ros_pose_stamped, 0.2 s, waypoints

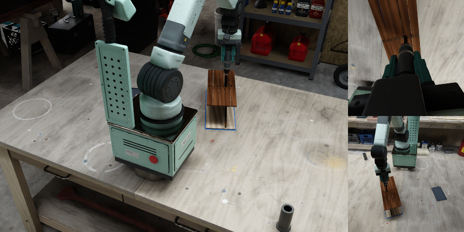R 475 -103 269, 0 0 -100, 37 -93 1, 31. Camera -927 -554 1003, 72 37 -58, 45 -89 -1
pose: {position: {x: 0.4751, y: -0.1031, z: 0.2692}, orientation: {x: 0.982, y: 0.190, z: 0.001, w: 0.003}}
gripper: {position: 0.0311}

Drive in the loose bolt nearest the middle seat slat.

pose: {position: {x: 0.4750, y: -0.1031, z: 0.2643}, orientation: {x: 0.982, y: 0.190, z: 0.003, w: 0.002}}
gripper: {position: 0.0002}
